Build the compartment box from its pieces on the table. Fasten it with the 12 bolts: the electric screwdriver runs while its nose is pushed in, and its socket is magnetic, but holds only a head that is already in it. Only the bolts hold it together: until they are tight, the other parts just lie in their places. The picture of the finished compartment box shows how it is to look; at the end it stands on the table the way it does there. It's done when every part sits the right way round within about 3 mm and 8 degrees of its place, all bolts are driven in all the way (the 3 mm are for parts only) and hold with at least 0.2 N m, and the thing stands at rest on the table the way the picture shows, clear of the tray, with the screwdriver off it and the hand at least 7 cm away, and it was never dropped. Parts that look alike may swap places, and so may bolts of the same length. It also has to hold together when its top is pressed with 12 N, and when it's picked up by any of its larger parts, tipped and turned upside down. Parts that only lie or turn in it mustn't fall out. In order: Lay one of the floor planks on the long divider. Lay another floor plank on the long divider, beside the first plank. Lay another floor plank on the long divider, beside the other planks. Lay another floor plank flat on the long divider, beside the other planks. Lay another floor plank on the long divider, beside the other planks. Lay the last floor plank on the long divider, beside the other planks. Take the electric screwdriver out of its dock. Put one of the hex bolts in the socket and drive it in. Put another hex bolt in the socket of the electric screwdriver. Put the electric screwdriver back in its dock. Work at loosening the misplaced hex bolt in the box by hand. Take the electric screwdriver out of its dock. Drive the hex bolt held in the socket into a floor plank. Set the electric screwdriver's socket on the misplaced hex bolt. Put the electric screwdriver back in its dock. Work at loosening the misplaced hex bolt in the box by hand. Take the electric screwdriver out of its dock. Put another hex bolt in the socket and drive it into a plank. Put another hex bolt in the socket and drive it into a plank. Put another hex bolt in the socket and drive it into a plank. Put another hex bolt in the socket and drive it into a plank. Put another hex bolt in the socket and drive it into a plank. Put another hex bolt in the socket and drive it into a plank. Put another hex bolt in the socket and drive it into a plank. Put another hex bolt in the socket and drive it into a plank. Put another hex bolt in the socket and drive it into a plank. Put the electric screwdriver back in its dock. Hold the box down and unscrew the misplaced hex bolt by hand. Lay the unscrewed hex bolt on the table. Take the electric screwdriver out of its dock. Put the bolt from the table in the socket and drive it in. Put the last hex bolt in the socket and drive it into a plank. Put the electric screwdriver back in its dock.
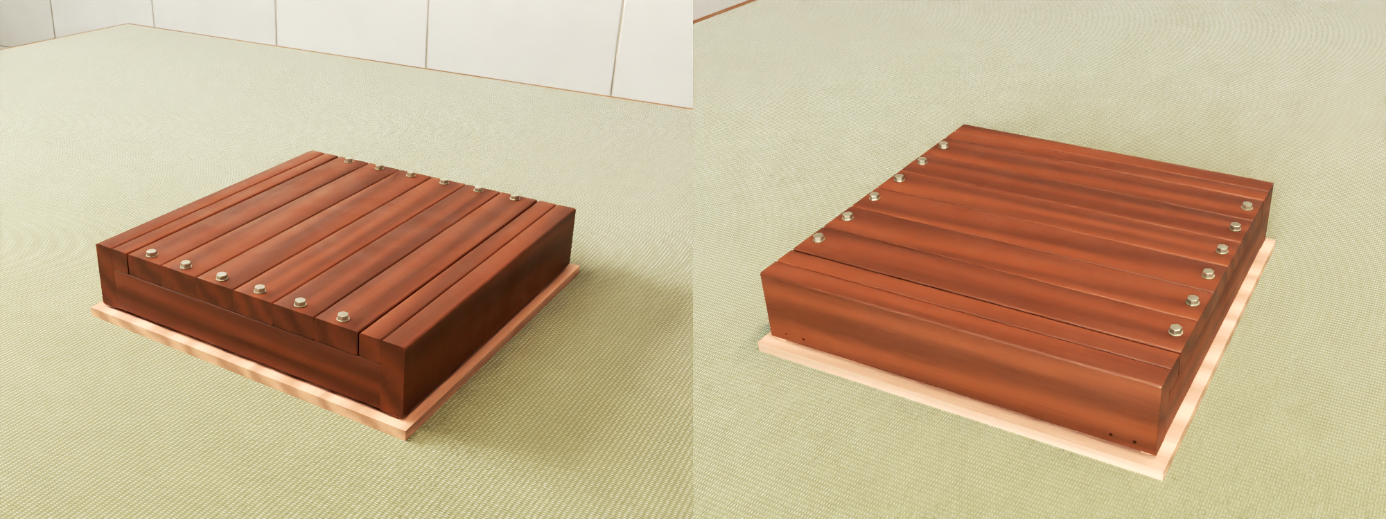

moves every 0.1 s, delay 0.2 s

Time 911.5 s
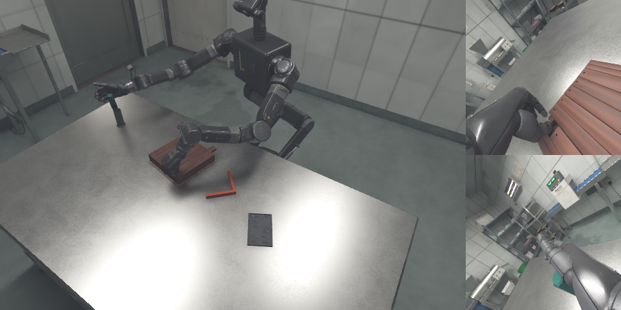C544 R338717574460512409408502540000t564596580i523581604m505584611r487578606l468568591e426725668 L432755486500600500590500544005t515467625i516440626m507456574r490460566l479461560e527723521

Lt501497499
Lt501492497i501508497m500500498r500499498l500499498
Lm500500497r500500497l501500497
Lt501491497i502509497m500500497r500500497l501500497
Lm500500497r500500497l500500497
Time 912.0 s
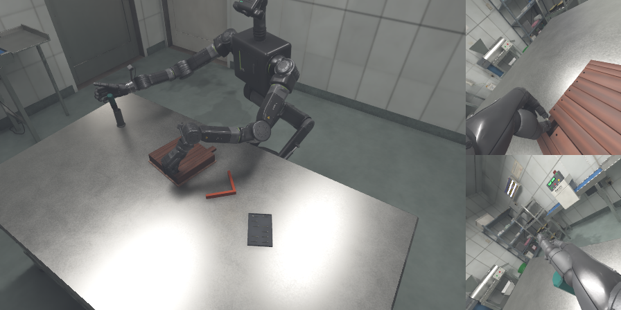C544 R338717574460512409408502540000t564596580i523581604m505584611r487578606l468568591e426725668 L432755486500600500590500544000t515463625i516445626m507456573r490460565l479461559e527723521

Lm500500497r500500497
Li501509497m500500497r500500497l500500498
Lm500500497r500499497l500499498
Lt501490497i501511496m500500497
Lt501485495i502516494m500500497l500499498
